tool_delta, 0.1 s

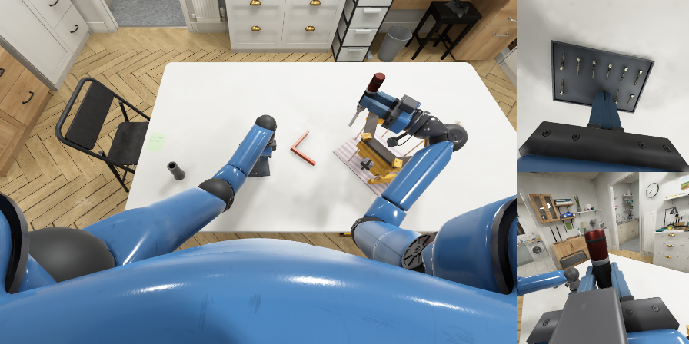R 320 450 458, -77 0 64, 64 0 77, 29. L 26 811 465, 0 100 -1, -9 1 100, 2. Base. Head 0 64. Camera 826, 0 90 44, 100 0 0

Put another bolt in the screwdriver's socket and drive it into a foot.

R500500500500500500471 L500500499500500500498 B500500500 E501500
